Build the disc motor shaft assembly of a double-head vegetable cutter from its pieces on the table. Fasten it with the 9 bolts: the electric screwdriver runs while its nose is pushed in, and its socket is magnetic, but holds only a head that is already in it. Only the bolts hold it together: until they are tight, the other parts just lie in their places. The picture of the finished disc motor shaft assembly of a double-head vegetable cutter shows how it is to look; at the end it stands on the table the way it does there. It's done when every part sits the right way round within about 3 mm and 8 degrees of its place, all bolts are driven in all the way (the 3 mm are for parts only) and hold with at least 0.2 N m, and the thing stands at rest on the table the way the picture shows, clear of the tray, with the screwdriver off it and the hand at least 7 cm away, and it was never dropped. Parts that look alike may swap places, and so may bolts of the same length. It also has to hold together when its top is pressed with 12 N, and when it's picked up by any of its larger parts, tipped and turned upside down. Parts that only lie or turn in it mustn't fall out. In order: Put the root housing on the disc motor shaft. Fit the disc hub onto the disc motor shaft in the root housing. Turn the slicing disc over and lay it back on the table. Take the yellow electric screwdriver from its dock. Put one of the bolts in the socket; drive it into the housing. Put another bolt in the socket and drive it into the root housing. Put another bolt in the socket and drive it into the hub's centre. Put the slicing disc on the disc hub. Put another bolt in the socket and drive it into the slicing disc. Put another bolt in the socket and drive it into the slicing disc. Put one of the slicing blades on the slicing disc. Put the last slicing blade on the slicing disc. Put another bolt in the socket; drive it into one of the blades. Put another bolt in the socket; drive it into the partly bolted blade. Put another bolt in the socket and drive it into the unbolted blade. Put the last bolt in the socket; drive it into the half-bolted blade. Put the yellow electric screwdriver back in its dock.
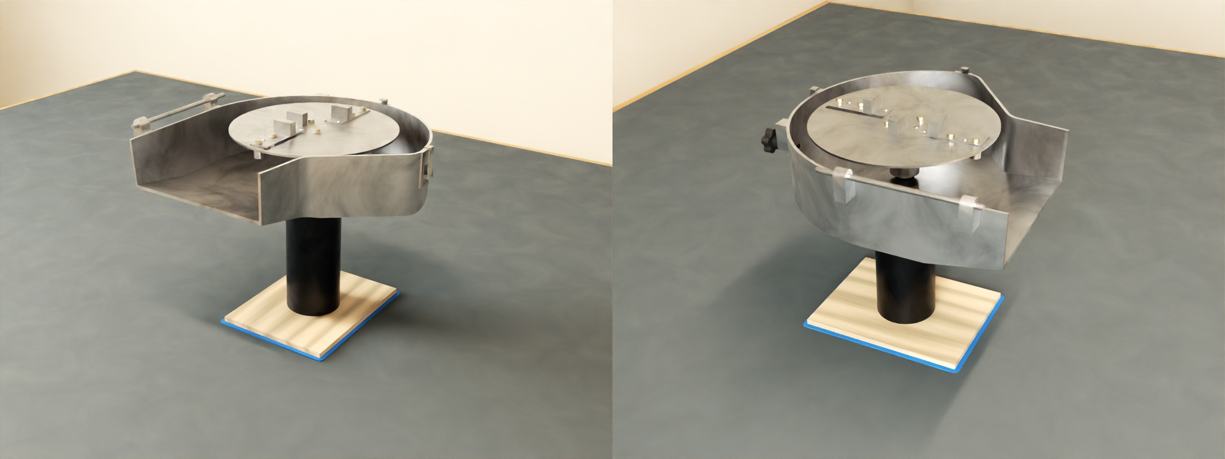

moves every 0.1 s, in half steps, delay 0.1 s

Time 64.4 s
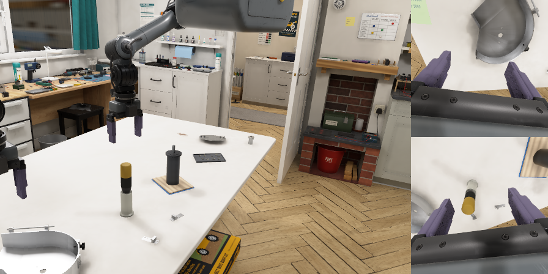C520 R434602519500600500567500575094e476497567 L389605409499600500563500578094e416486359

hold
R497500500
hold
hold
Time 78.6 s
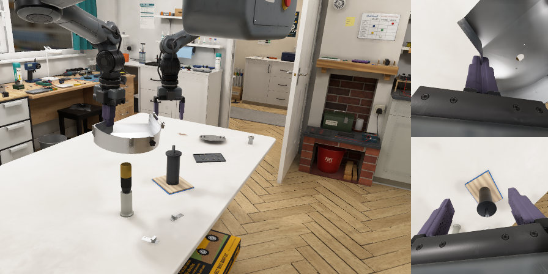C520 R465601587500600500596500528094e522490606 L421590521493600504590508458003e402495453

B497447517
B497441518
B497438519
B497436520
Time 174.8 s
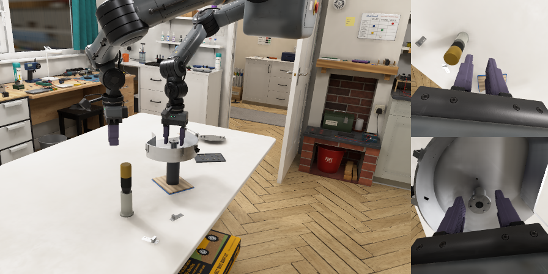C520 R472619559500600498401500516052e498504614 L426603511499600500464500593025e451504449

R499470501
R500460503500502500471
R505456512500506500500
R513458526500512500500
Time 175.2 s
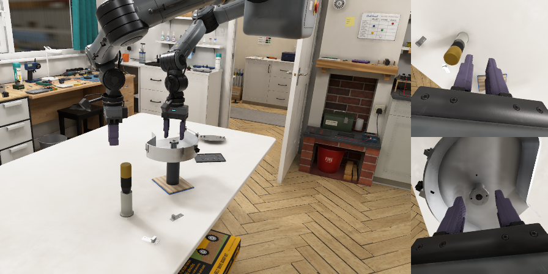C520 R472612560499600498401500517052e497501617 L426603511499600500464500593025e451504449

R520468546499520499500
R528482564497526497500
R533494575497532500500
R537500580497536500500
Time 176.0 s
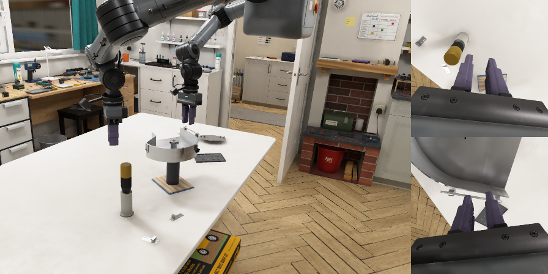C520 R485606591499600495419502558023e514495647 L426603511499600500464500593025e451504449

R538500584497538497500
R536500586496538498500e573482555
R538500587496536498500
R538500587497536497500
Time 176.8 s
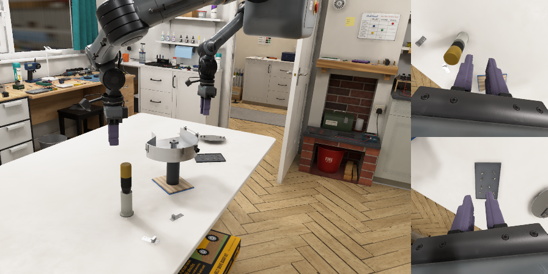C520 R502606630499600490464509593023e548489670 L426603511499600500464500593025e451504449

R536500586497538497500
R536500586497536497500
R534500577497532497500e545484508
R529500565497528497500
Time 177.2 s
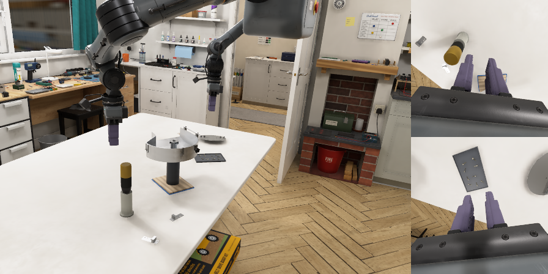C520 R510606649498599488492512599023e563486674 L426603511499600500464500593025e451504449

R519498548497520497500
R514500531499512499500
R505500514500506500500
R503500506
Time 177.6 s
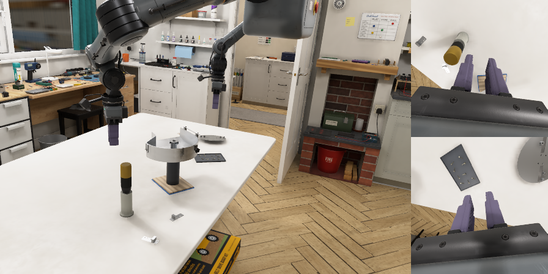C520 R514606659498599486506514599023e569484674 L426603511499600500464500593025e451504449

hold
hold
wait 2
B504495500
B512486500
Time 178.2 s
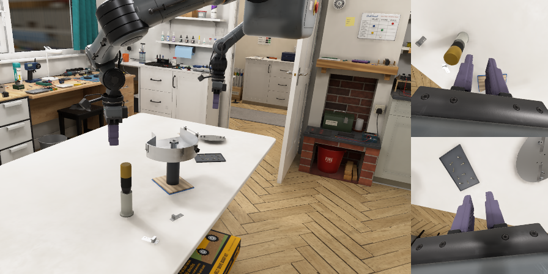C520 R514606659498599486506514599023e569484674 L426603511499600500464500593025e451504449

B522475500
B530466500
R498498504 B535460500
B537457500
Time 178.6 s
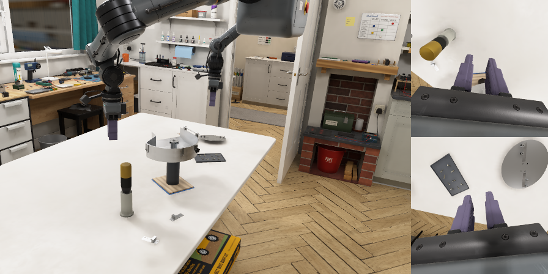C520 R509606675498599487506513599023e565484687 L421603527499600500464499593025e447504461

B536458500
B532463499
B525471499
B517481500
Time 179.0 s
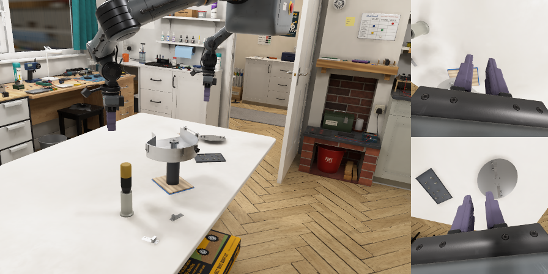C520 R502605698498599487506513599023e558484710 L414603550499600500464499593025e439504485

B507492501
hold
hold
hold
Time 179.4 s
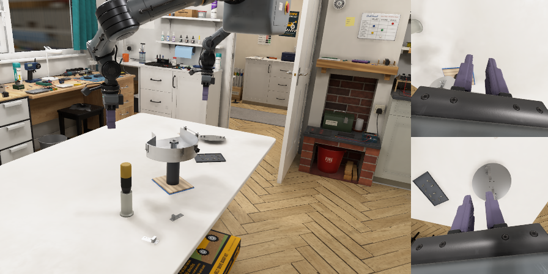C520 R501606701498599486506514599023e556484717 L413603553499600500464500593025e437504491

hold
hold
hold
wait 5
R500504500
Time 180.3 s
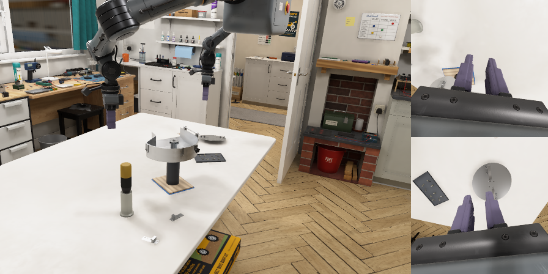C520 R501606701498599487506514599023e556484717 L413603553499600500464500593025e437504491

R500514500
R500528500
R500546500
R501562501
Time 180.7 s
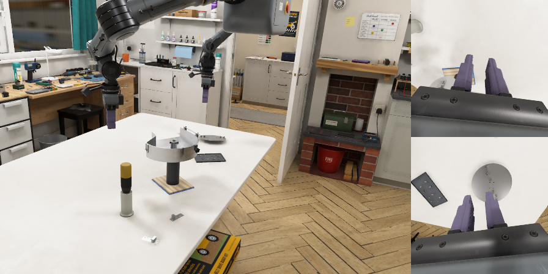C520 R501610701498599487506514599023e555486716 L413603553499600500464500593025e437504491

R500576503
R499584501
R499588499
R499584499
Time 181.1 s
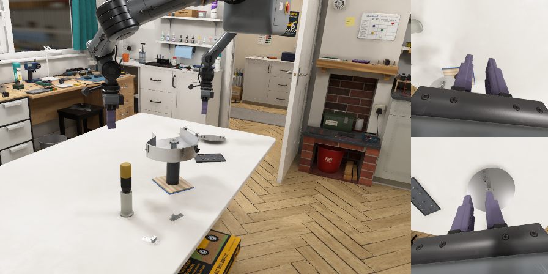C520 R501628702498599486506514599023e547495713 L413603553499600500464500593025e437504491

R500578500
R500568500
R500554500
R499538501
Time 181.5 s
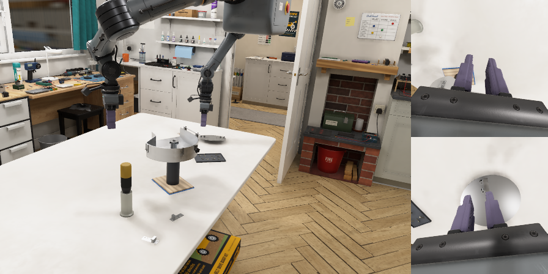C520 R501645701498599486506514599023e539508707 L413603553499600500464500593025e437504491

R500522503
R501512501
hold
hold
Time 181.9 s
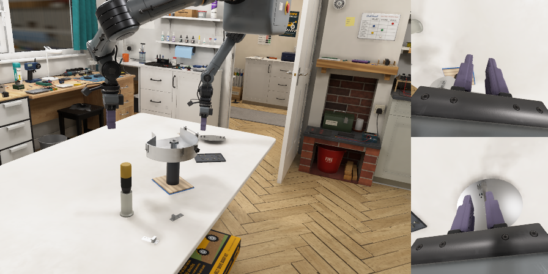C520 R501649702498599486506514599023e537513703 L413603553499600500464500593025e437504491

hold
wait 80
R499508499
R499516499
R500526497
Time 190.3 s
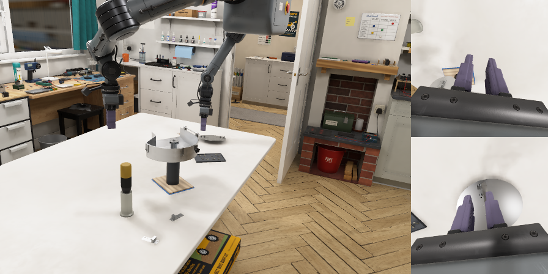C520 R501650702498599487506514599023e537513703 L413603553499600500464500593025e437504491

R500534497
R500532497
R500522497
R500514500
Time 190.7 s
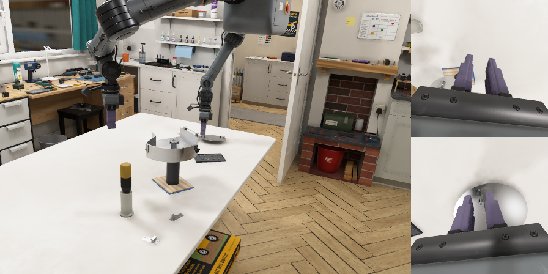C520 R501657701498599486506514599023e535519698 L413603553499600500464500593025e437504491

R500510500
hold
hold
R500500500499500501477
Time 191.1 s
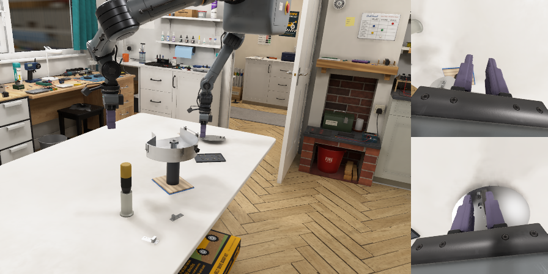C520 R501659701498599486506514599023e534521697 L413603553499600500464500593025e437504491

hold
hold
hold
hold
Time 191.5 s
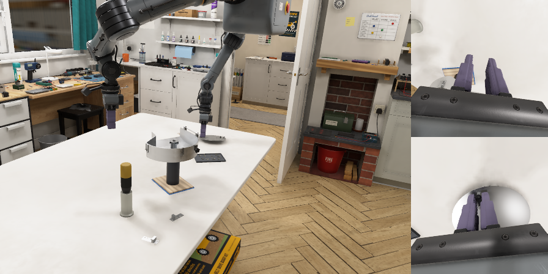C520 R501659701498599486506514599010e534521697 L413603553499600500464500593025e437504491

hold
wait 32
R500498500503500503500
R501496501505500509500
R504490502509502516500
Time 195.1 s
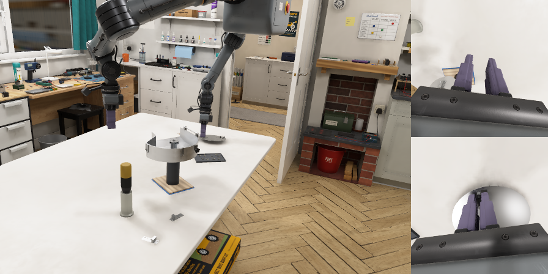C520 R501659701496599487505513599009e535521697 L413603553499600500464500593025e437504491

R504484502509502522500e542476529
R507476502508502527500
R508468500505502533500
R517462501501502537500
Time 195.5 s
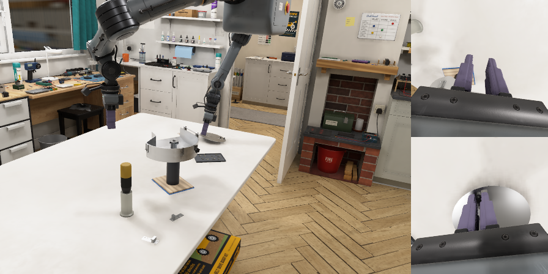C520 R502654701477597494505507600009e544516703 L413603553499600500464500593025e437504491

R518460502496500538500
R522460504494500538500
R522460504494500538500
R527462503495500539500
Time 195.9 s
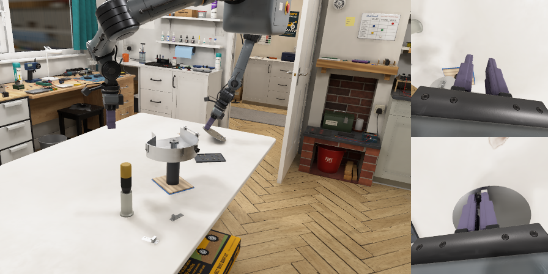C520 R506645702450586492503511599009e559512707 L413603553499600500464500593025e437504491

R530464503495500539500
R534468505494500538500
R532468506494500538500
R534470505494500538500
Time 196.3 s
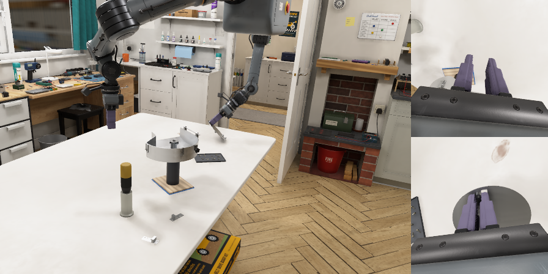C520 R513637703427567489500516599009e570515705 L413603553499600500464500593025e437504491

R535472506495500539500
R532476503497498535500
R528476499495498531500
R519472494496498528500
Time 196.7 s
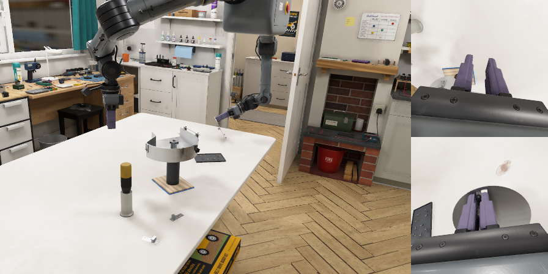C520 R520631704411544485493519598009e577528693 L413603553499600500464500593025e437504491

R510470481496494522500e517548432
R488464468498488518500e510500493 L503500503504504499500
R467458460499484511500 L506500513509510498508
R452454452500482506500e497428583 L513498523517522495500
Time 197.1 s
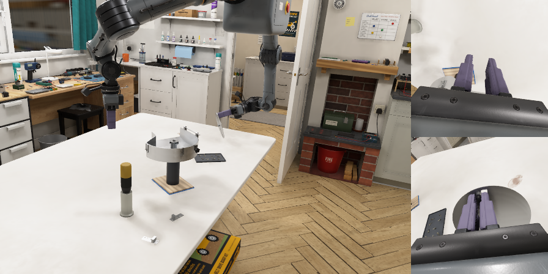C520 R520624698407529478484520597009e581537682 L413603553500600502466498594025e437504490

R444452443499480501500 L522494534526532493500
R441454434499476499500 L530494540534542493500
R443456436500476500500 L534492550544550495500
R444454437500476500500 L538490555550554498500
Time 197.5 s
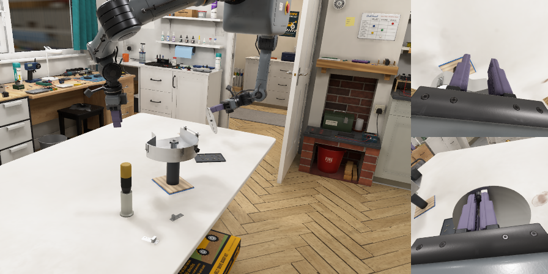C520 R507614685411528464469520593009e578522698 L419602562508597523493478597033e440504485

R444456435500476500500 L541488555552554501500
R441458437501476499500 L538486555554550506500
R441458434501476499500 L538486555555548510500
R441458434500476500500 L540486553559546515500
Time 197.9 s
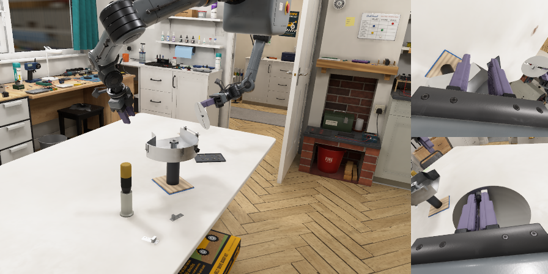C520 R494604671419528449453520586009e572512706 L428600574521582553530443577033e443506480

R443462436500476500500 L540486553561542518500
R443462433499476499500 L538486552561538520500
R441462434500476500500 L538484552562534525500
R441464437500476500500 L537484550562528528500
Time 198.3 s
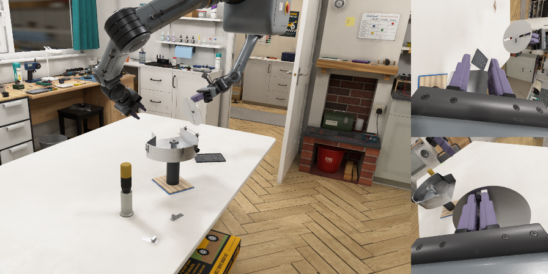C520 R481596656429528435438521576009e565507710 L436596586532556576558425531033e447511479

R443464436500476500500 L538484549562524528500
R441464437494478500500 L537484547564520529500
R442466439489478499500 L534484547563514532500
R441464437480478499500 L534486547555508529500
